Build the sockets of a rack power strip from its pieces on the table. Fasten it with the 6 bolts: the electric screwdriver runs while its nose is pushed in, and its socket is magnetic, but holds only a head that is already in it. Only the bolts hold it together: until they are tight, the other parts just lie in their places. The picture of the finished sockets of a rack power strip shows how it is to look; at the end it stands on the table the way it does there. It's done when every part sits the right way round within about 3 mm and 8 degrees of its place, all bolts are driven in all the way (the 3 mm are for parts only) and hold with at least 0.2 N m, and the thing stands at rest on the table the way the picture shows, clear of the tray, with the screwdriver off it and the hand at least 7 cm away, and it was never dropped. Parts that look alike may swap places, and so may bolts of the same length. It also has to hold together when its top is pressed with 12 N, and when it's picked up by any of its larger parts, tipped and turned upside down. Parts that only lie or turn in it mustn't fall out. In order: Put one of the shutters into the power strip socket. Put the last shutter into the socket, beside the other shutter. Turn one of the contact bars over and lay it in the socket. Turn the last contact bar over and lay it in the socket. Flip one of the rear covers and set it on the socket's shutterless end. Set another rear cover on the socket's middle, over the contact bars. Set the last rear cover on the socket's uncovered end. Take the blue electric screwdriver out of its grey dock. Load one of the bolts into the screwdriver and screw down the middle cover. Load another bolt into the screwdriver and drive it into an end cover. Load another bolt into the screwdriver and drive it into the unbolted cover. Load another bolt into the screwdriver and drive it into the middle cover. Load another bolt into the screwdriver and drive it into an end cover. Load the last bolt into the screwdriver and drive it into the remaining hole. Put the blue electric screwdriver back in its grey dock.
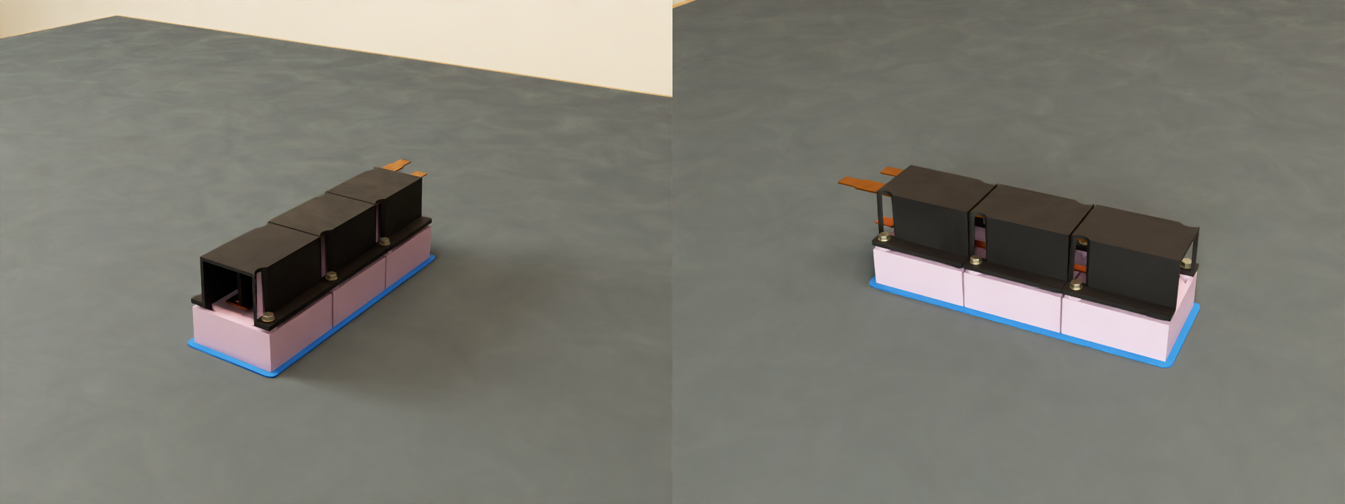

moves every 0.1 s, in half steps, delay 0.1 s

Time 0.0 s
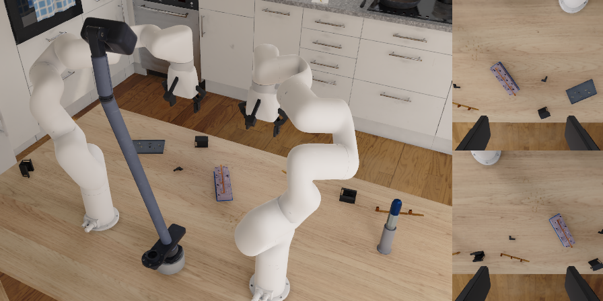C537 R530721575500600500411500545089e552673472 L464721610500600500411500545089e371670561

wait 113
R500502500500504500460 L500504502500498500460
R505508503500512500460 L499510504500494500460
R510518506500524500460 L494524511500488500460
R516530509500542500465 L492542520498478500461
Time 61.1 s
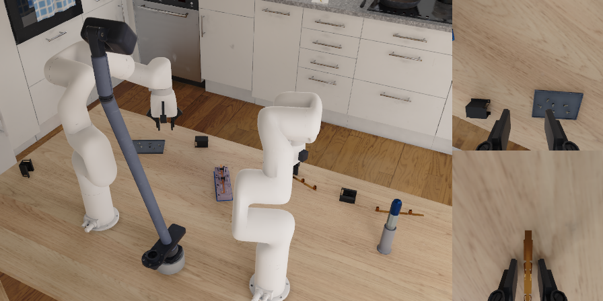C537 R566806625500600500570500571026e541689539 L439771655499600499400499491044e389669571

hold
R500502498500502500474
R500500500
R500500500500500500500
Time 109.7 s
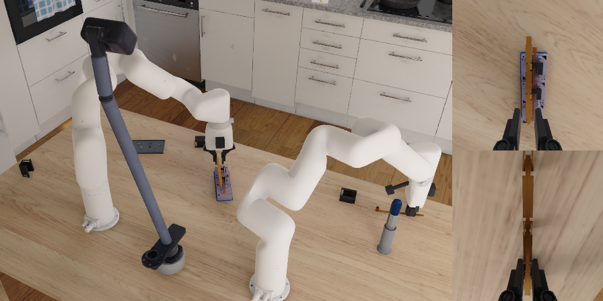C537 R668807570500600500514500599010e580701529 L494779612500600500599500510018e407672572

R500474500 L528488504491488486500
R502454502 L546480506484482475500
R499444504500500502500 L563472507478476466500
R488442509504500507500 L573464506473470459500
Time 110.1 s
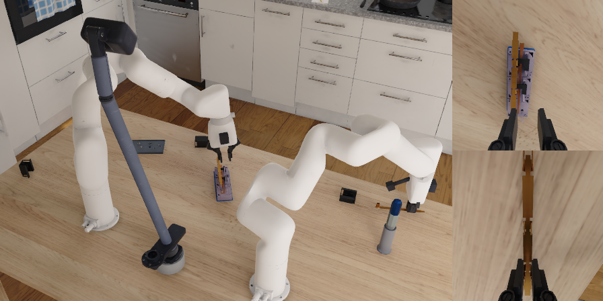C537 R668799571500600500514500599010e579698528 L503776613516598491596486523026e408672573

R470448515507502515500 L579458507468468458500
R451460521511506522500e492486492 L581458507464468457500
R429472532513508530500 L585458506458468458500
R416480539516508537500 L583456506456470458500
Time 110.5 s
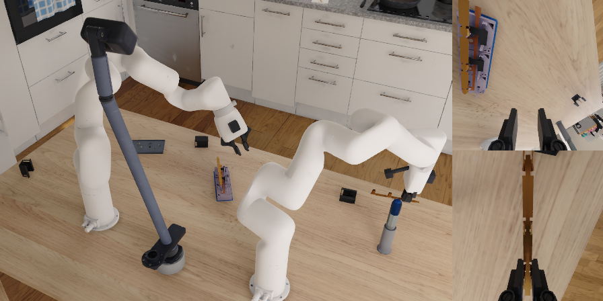C537 R658790575486599508518495598010e576694526 L520767614548584475581469550026e411673576

R412484540517508539500 L581454505455474461500
R411484540517508541500 L577454508453476461500
R402484546518508543500 L578454510449476462500
R406488539517508541500 L572458509449480464500
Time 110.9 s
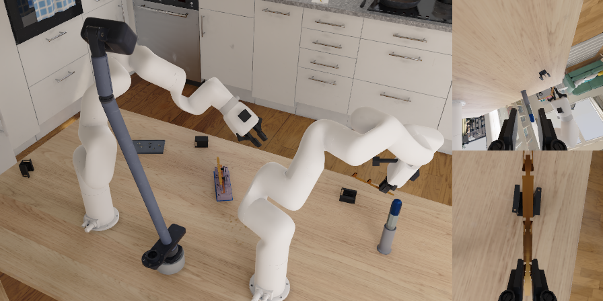C537 R639787584460589521526489596010e577692523 L536758616573557462561471574026e416677582

R406492537515508542500 L573458506447484463500
R408490539516508544500 L575458506445486463500
R409488541516506544500 L573458506448490466500
R409490543516506544500 L567462508455494471500
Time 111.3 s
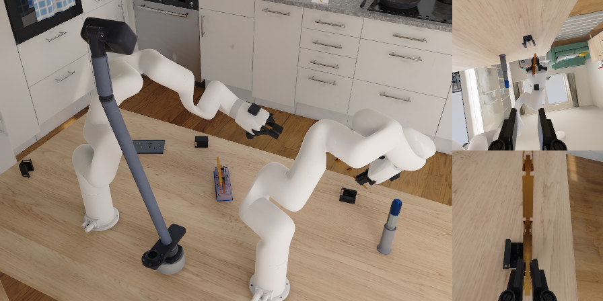C537 R619784592437571532534488593010e578692521 L552749617587521455548489587026e424684591

R407488543513506542500 L550470512464496477500
R407486541513506542500e504508507 L532482507474498483500
R409484541513506542500 L517488504485498489500
R404486546514504544500 L509496502
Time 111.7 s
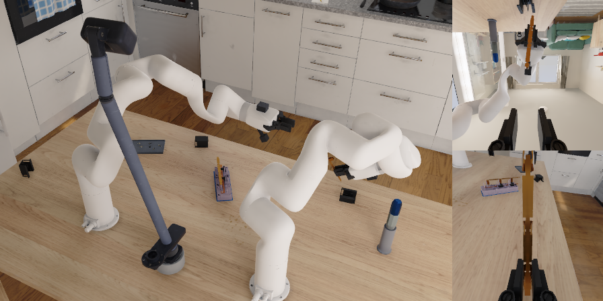C537 R600781601421546541541491591010e579694522 L559744619589502455545500589026e428690596

R407486545512504544500
R408486539512502544500
R419486532511504541500
R426490528510502537500
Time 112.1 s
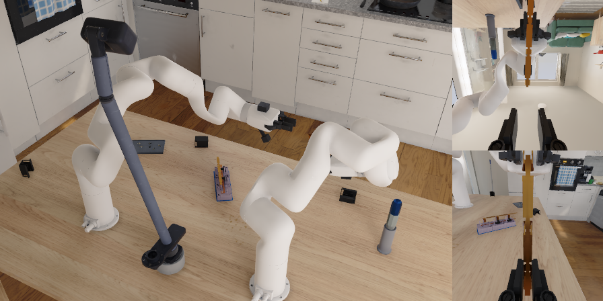C537 R581778609412516545545497589010e581697524 L560744619589501455545500589026e428690597

R440490525508500529500
R461492517506500517500
R479494509504502509500
hold
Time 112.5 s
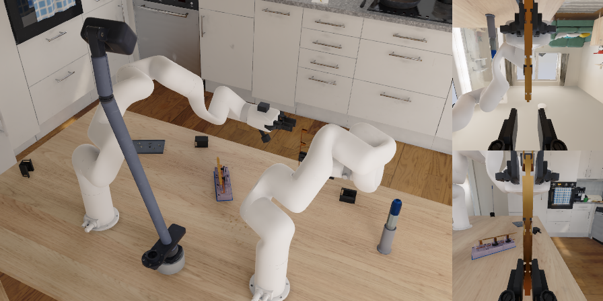C537 R572777613411501546546499589010e582700526 L560744619589501455545500589026e428690597

R500500500
hold
hold
R500500500
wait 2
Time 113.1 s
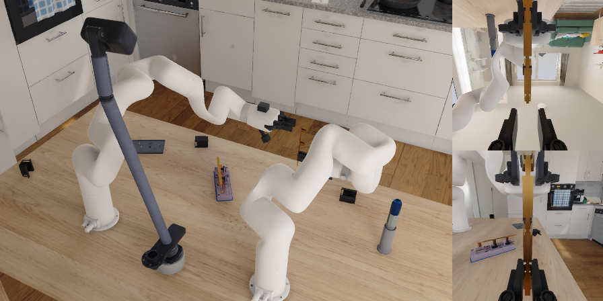C537 R571777613411500546546500589010e582700526 L560744619589501455545500589026e428690597

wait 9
L503500497
L507500496
L518500490
L528502488
L531502483
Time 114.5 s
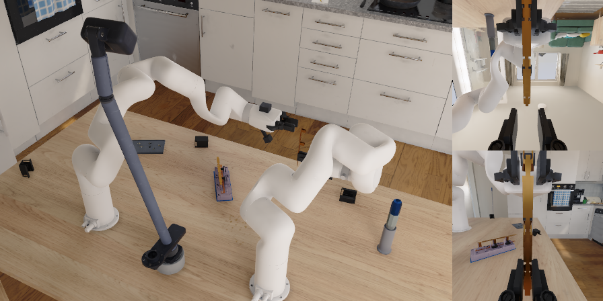C537 R571777613411500546546500589010e582700526 L563745618589501455545500589026e430692597

L527500484
L520500487498500498500
L513500493
L506500499500500500500
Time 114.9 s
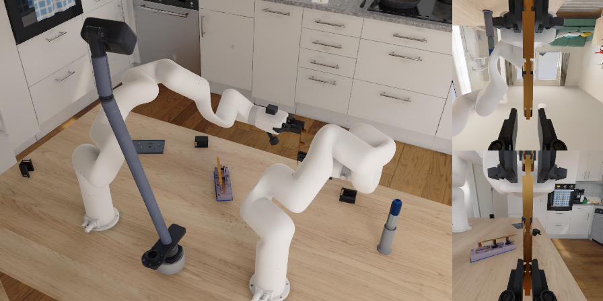C537 R571777613411500546546500589010e582700526 L567745615589500454546501589026e433694597

hold
hold
L500502500500500500474
hold
hold
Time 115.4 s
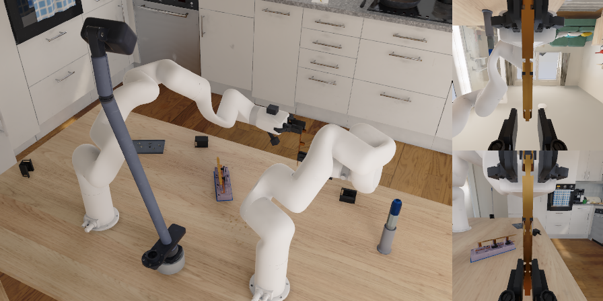C537 R571777613411500546546500589010e582700526 L568745615589500454546501589026e433694597

hold
hold
hold
hold
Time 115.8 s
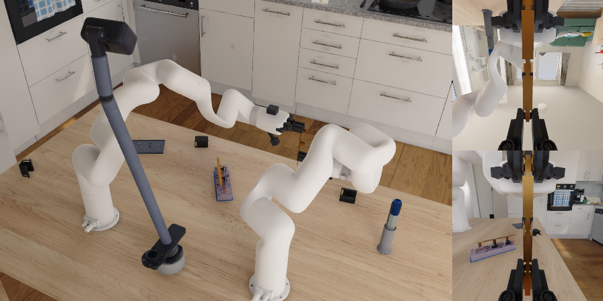C537 R571777613411500546546500589010e582700526 L568745615589500454546501589010e433694597

hold
hold
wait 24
R500500500500500500516
hold
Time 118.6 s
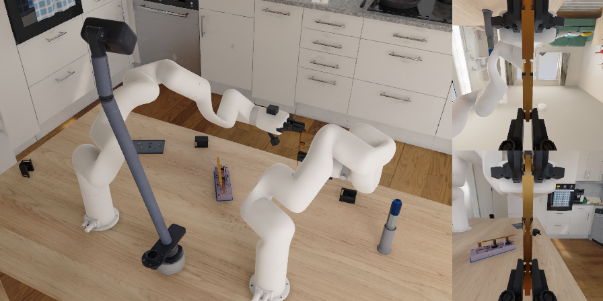C537 R571777613411500546546500589010e582700526 L568745615589500454546501589009e433694597

hold
hold
hold
hold
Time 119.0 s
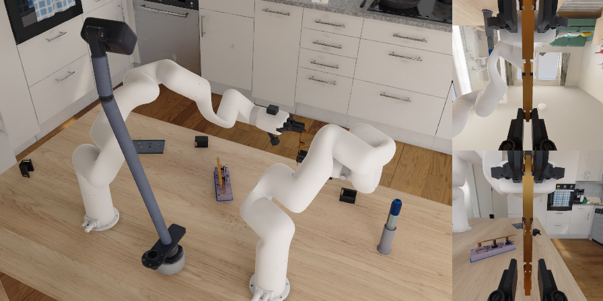C537 R571777613411500546546500589026e582700526 L568745615589500454546501589009e433694597

R504500499
R516500490
R535500480500500498500
R557500471496500491500
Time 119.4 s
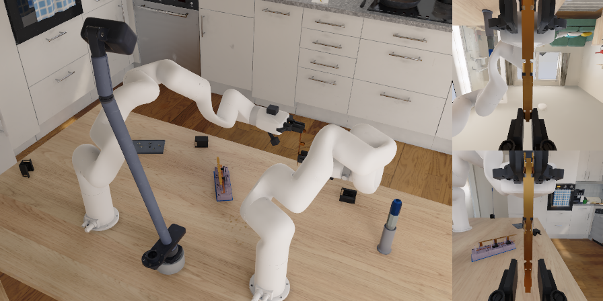C537 R575777611411501546546500589026e583700525 L568745615589500454546501589009e433694597

R565500467491500479540 L494500501502500502500
R561502468486500464540 L475502506505500503500
R545504474481498453540 L453508508512500508500
R536504480480496445540 L438524497531502518500
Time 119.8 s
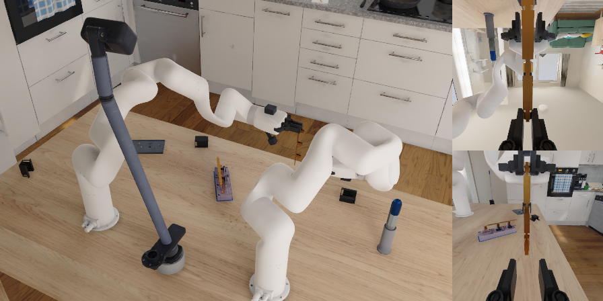C537 R587777605414525544545497589038e580694522 L562746616589504455545498589009e430691596

R540504479477496444532 L434534478547506527500
R542504476477496444500 L432538470552508532500
R540502475477496442500 L427542473555510535500
R542504476477496444500 L430540472553514535500
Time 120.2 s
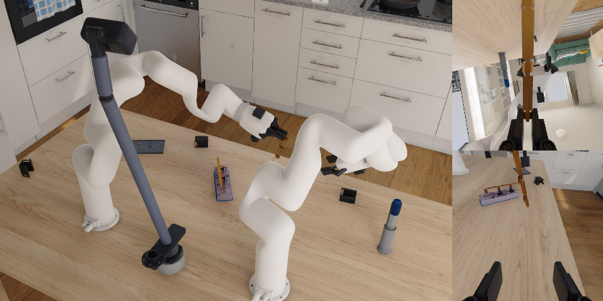C537 R596778600431563536541494591071e569684519 L548753611583538458552478582009e421681586

R544504478475494444500 L433538466553518535500
R544504476473494444500 L432542468551520536500
R541504474473494444500 L428544469549522538500
R542504476473494444500 L424542470547524539500
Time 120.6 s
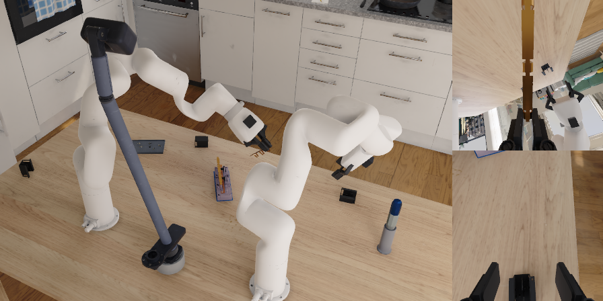C537 R605779595460590520535494593070e559678516 L533762605563570467570466563009e414675577

R542506476473494444500 L420538471545528539500
R539508481477494450500 L420538471542530540500
R533518484478494458500 L424536470538530543500
R522538489485496470500 L425536467536532543500
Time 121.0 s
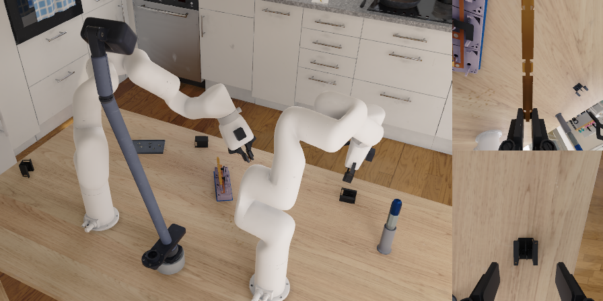C537 R614780590493600504530499595070e553676516 L517770599535592482589473537009e407672571

R509552496492496483500 L428538469534532544500
R503554493 L430544472530530543500
R500534500 L442546478523526538500
R498516500 L464554487514518526500
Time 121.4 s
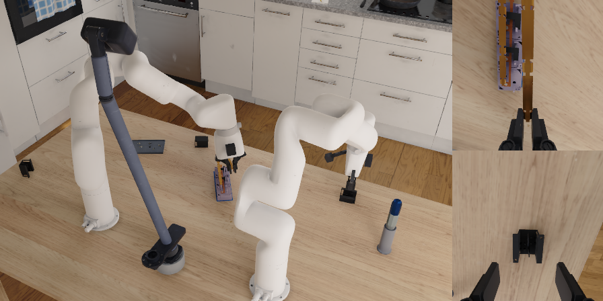C537 R615789590500600501528499596070e554678519 L503778593506600498599495513009e407671569

L484560493507508513500
L495550497
L499532496
L502516500500500500500
